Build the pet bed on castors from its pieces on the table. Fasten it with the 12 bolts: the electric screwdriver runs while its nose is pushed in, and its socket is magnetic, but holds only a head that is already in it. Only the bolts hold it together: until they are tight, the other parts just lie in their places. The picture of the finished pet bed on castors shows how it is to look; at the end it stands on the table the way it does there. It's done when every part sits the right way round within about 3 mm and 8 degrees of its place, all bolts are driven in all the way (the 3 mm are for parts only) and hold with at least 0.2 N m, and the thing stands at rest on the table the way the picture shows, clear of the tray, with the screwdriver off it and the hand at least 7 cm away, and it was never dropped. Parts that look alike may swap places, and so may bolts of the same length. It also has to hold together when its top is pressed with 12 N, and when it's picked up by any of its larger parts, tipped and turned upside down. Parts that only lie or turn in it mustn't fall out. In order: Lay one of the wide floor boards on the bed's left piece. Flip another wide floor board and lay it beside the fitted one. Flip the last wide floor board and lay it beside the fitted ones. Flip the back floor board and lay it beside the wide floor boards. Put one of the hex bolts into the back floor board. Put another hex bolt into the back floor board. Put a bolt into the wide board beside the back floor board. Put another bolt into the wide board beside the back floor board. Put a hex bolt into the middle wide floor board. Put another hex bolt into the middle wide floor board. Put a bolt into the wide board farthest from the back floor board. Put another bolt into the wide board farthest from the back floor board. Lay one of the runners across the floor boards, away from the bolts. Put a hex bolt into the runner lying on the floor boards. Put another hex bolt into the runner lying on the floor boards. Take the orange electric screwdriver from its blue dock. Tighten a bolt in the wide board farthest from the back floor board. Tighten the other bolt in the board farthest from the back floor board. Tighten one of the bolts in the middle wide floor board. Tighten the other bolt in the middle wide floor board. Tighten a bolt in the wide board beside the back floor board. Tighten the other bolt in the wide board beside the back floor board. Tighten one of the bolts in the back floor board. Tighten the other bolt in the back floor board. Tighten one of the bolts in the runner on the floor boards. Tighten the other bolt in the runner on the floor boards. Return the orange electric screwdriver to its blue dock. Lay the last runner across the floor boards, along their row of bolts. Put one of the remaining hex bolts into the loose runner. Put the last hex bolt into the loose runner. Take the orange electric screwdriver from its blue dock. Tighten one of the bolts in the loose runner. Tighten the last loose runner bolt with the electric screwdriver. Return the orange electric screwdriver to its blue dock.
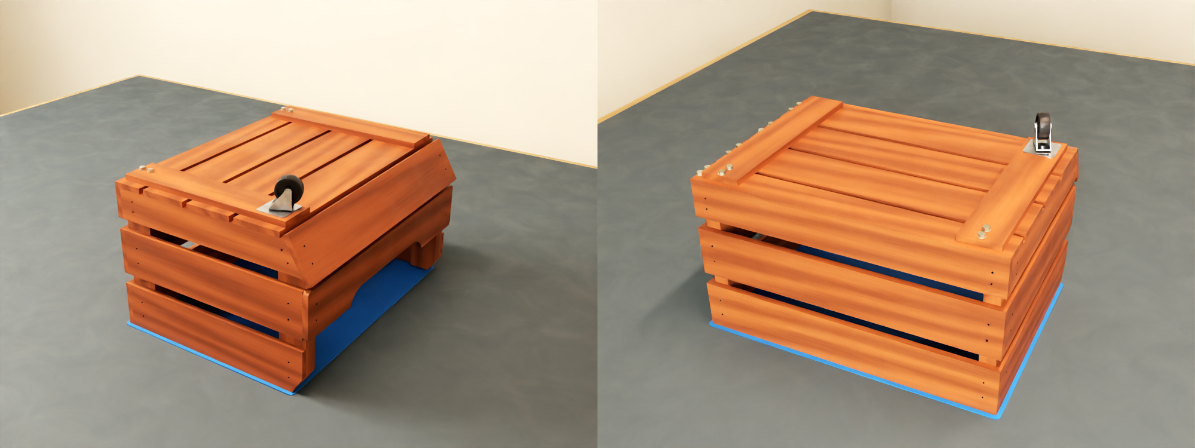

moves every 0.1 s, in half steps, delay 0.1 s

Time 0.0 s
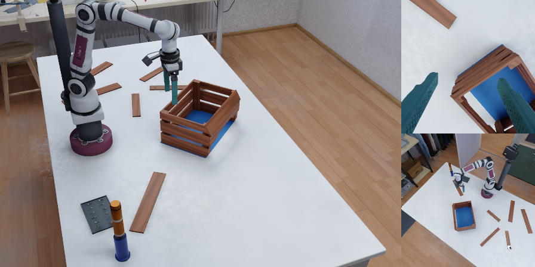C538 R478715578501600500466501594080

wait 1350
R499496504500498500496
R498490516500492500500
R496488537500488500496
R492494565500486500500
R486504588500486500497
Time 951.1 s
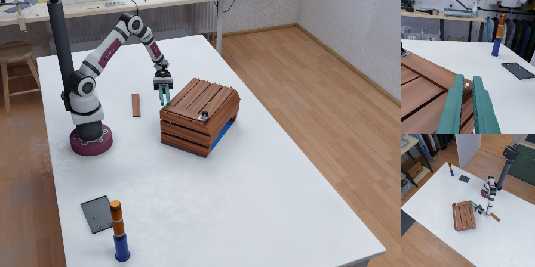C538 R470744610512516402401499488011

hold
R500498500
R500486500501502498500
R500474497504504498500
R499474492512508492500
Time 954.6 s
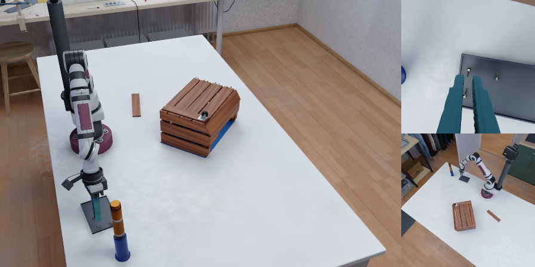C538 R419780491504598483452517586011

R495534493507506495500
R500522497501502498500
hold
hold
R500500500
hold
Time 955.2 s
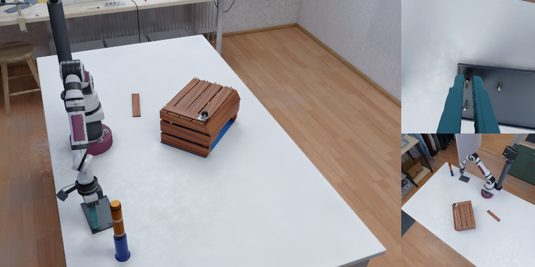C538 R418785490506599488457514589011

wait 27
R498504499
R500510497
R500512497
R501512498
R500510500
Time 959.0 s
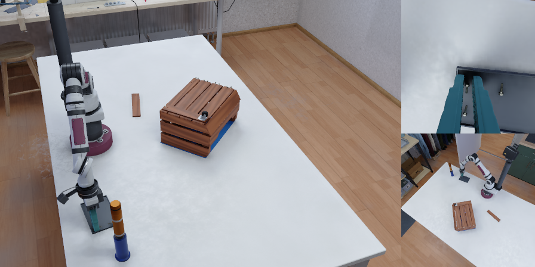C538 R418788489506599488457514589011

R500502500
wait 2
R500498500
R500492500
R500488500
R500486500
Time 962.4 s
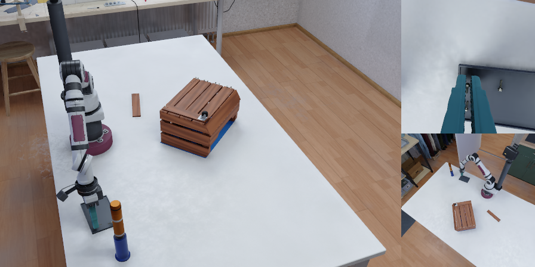C538 R418785489506599488457514589006

R508480512509516515500
R515474520512520520500
R524466534511524524500
R537462547513526526500
R548458562514526527500
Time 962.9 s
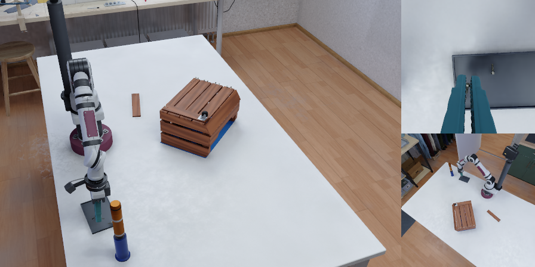C538 R422779495489599496471501596006

R555458572516526525500
R559458580516526525500
R559460586517526524500
R558462590515524522500
R556462591514524521500
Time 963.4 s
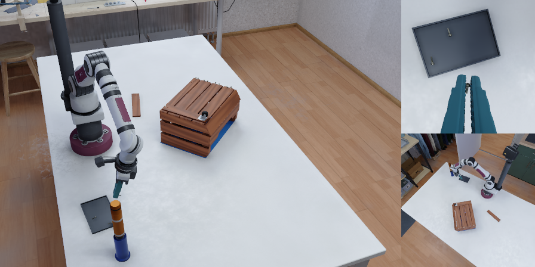C538 R435769512469595510493487599006

R554462589514524521500
R552462592517524521500
R549460596517524521500
R547458599517524521500
R544460602515524522500
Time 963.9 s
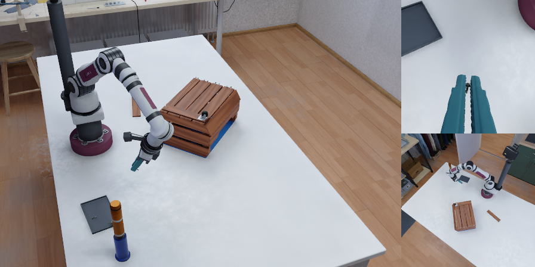C538 R448759536456585527516478596006

R541462602515524522500
R536462603515526522500
R534462601517526524500
R534462601517528524500
R534464601518528525500
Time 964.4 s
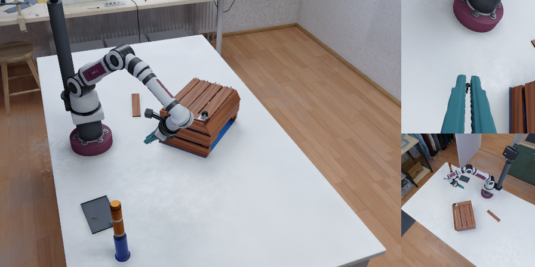C538 R458748561447572546541474588006

R533464600518528525500
R531468596517528527500
R530472593516528525500
R530476588517528524500
R526480580517530524500
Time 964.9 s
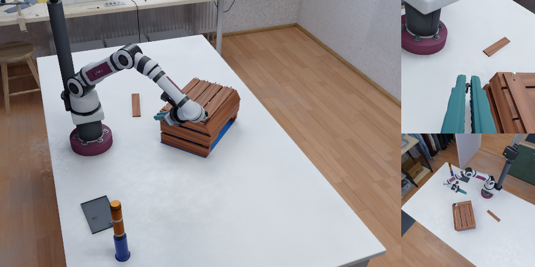C538 R466739589446550568568478570006

R521484573516530525500
R519490566516530525500
R518496558516528525500
R517500547516528525500
R515506535514528524500
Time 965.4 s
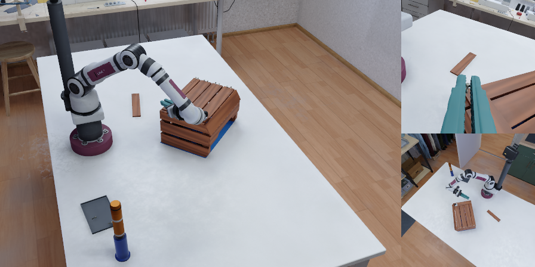C538 R470736605454532583585487551006

R513512523514526521500
R507516513512522517500
R503522505
R503522502502506504500
R503514500
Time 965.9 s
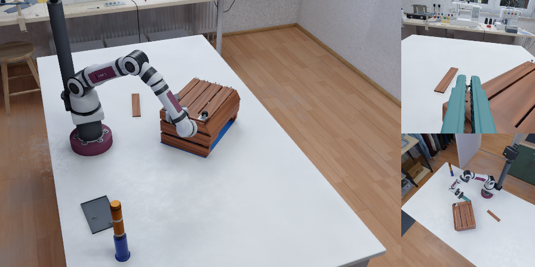C538 R473739610467516593594499533006

hold
hold
hold
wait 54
R500502500
hold
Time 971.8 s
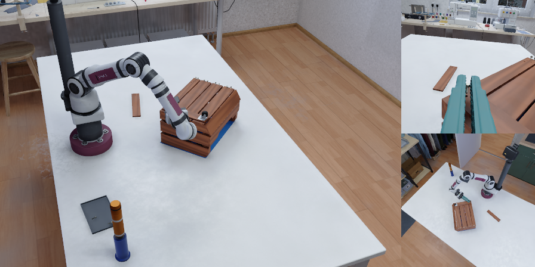C538 R473741610468516593595499533006

R500504500
hold
R500504500
hold
R500504500
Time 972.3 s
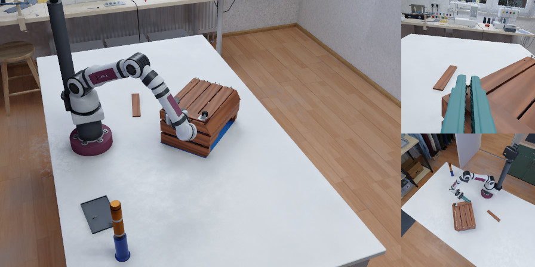C538 R473742610468515593595499533006

hold
R500502500
R500502500
R500504500
R500504500
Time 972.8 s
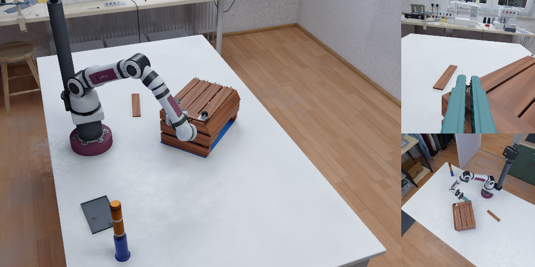C538 R473743610468515593595499533006

hold
R500502500
R500504500
hold
R500502500
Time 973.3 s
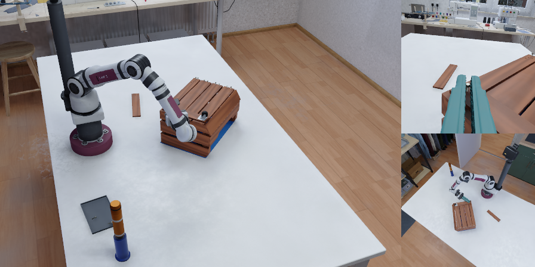C538 R473744610468515593595499533006

R500502500
R500504500
hold
hold
hold
hold
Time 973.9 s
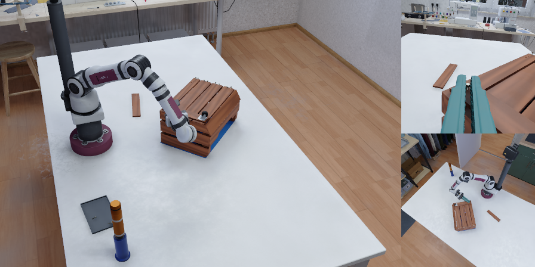C538 R473744610468515593595499533006

hold
hold
hold
hold
hold
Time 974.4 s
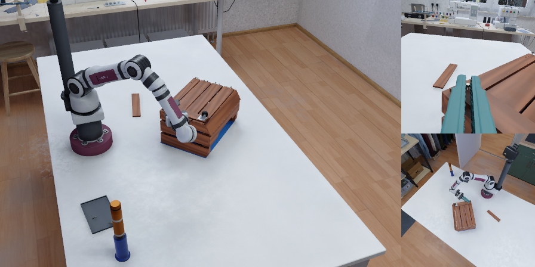C538 R473744610468516593595499533006

hold
hold
hold
hold
hold
